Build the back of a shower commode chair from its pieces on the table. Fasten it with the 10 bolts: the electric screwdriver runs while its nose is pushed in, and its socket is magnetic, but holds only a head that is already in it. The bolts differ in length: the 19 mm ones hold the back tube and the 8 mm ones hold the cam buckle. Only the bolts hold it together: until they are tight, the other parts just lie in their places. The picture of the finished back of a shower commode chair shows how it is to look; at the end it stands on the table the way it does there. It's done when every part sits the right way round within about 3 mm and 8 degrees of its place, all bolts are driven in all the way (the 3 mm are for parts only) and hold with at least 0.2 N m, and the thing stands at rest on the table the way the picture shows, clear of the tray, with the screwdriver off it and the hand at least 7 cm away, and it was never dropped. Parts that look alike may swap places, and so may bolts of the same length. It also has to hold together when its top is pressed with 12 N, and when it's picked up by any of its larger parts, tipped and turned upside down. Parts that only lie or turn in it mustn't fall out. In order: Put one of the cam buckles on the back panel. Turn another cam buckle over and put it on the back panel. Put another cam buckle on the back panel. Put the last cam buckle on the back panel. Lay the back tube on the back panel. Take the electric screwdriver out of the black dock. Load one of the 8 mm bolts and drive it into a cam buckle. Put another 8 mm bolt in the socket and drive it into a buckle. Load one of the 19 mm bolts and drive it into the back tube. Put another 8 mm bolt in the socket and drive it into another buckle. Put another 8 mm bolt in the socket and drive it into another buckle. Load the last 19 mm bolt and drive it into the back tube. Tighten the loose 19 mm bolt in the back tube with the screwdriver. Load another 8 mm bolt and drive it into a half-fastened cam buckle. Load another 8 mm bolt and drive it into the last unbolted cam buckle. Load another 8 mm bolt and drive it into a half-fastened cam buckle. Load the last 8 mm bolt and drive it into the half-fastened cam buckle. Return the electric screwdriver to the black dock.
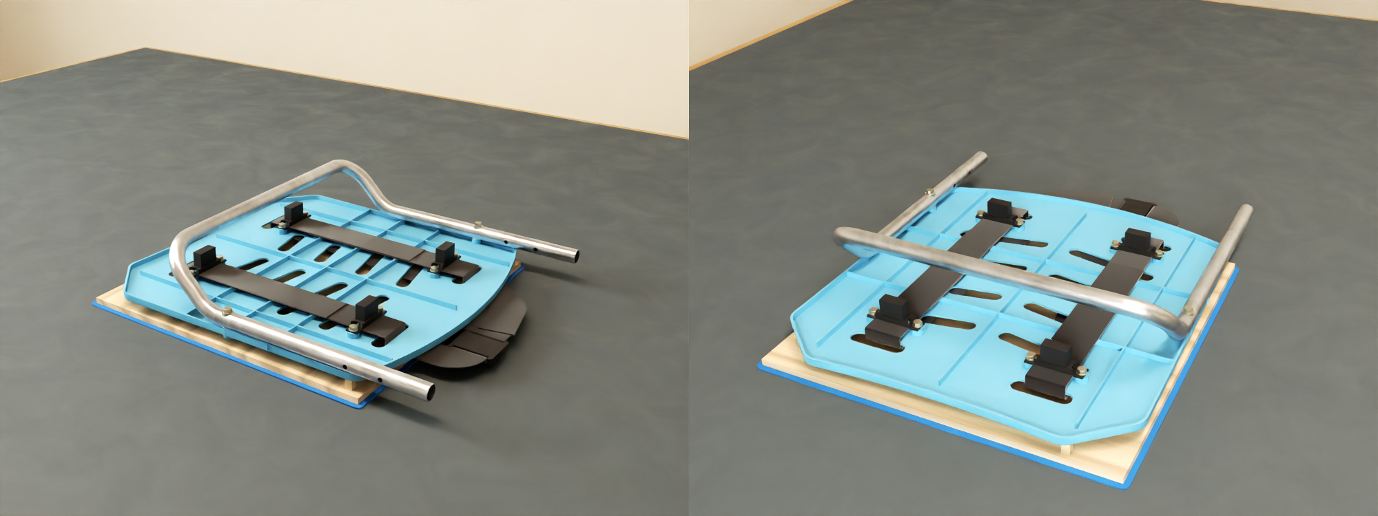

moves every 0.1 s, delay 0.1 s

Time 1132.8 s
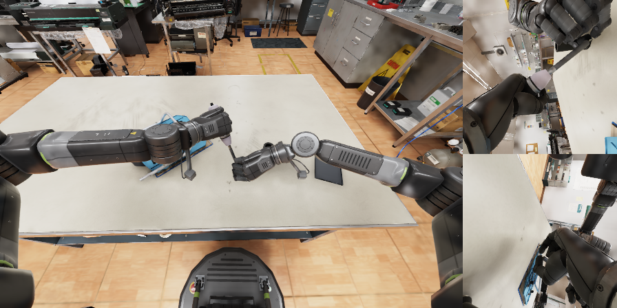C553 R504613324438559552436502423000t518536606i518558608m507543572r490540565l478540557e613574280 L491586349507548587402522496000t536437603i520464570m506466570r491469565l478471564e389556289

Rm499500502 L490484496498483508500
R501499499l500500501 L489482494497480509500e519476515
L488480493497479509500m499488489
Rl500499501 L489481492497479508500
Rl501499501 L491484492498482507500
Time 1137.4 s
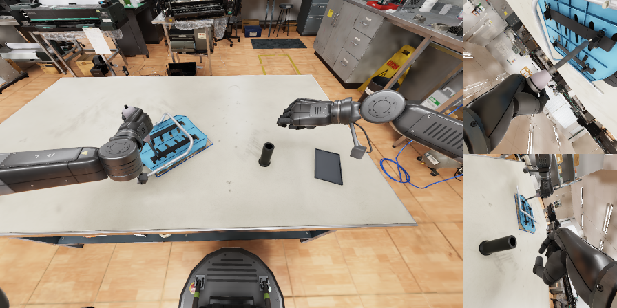C553 R545587346479581554403474502000t518536606i518558608m506543574r490540566l479539559e628554263 L416583346419512557442485420000t536437603i520464570m505466570r491469565l478471564e373550270

L501504499
R502497499
R500498499500500500500
L500499499500500499500
hold
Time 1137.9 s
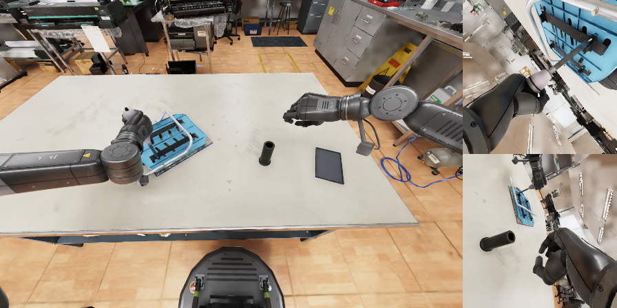C553 R549585346483583553404474511000t518536606i518558608m506543574r490540566l479539559e630551261 L416584345419512557442485420000t536437603i520464570m505466570r491469565l478471564e373550270

hold
Ll500488483
hold
Lm500488489
hold
Lr498487489
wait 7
L500499499
L500501499
L500502499
L500502498
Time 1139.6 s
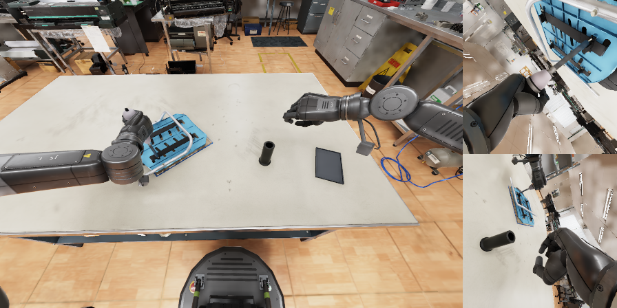C553 R549585346483583553404474511000t518536606i518558608m506543574r490540566l479539559e630551261 L415585345419512557442485420000t536437603i520464570m506466570r491469565l479471564e373550270

L500501499
L500500500
Ll499488484
L499498499
L499497498
